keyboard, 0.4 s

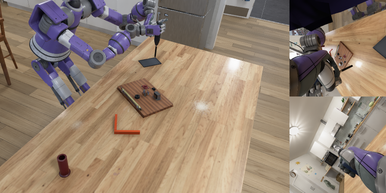R 172 606 1531, 70 -9 71, 71 -6 -70, 0, tips 65 95 80, 21 36 77, 5 34 74, -11 32 72. L 118 699 1545, 64 64 -42, 70 -27 66, 0, tips 18 -38 106, 19 -51 108, 7 -45 63, -10 -43 56. Base. Camera 1717, 5 62 79, 100 -8 0

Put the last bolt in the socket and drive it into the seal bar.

R> d1 L> a26 r35 s4 k2 e17 l12
